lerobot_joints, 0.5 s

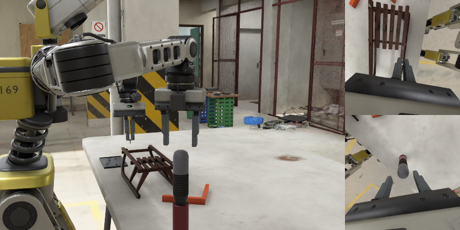R joints 132 86 -123 128 -82 96 -19, 312 -345 249, 0 0 -100, 87 -50 0, 56. L joints 69 53 -79 135 -100 82 -15, 294 119 160, -2 -23 -97, -100 10 0, 6. Torso joints 416. Base. Camera 22 -1134 447, 32 93 -16, 95 -32 0
{"right_j1.pos": 132.2, "right_j2.pos": 86.3, "right_j3.pos": -122.8, "right_j4.pos": 127.8, "right_j5.pos": -82.2, "right_j6.pos": 96.0, "right_j7.pos": -19.0, "right_grip.pos": 51, "left_j1.pos": 68.9, "left_j2.pos": 52.6, "left_j3.pos": -78.8, "left_j4.pos": 135.5, "left_j5.pos": -99.7, "left_j6.pos": 82.2, "left_j7.pos": -14.6, "left_grip.pos": 6, "t1.pos": 415.9, "forward.pos": 0.0, "left.pos": 0.0, "turn_left.pos": 0.0}

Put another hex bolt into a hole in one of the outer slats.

{"right_j1.pos": 132.0, "right_j2.pos": 86.4, "right_j3.pos": -123.0, "right_j4.pos": 127.9, "right_j5.pos": -82.6, "right_j6.pos": 95.6, "right_j7.pos": -19.0, "right_grip.pos": 51, "left_j1.pos": 79.2, "left_j2.pos": 15.4, "left_j3.pos": -86.9, "left_j4.pos": 115.4, "left_j5.pos": -98.0, "left_j6.pos": 99.0, "left_j7.pos": 15.0, "left_grip.pos": 3, "t1.pos": 418.1, "forward.pos": 0.0, "left.pos": 0.0, "turn_left.pos": 0.0}
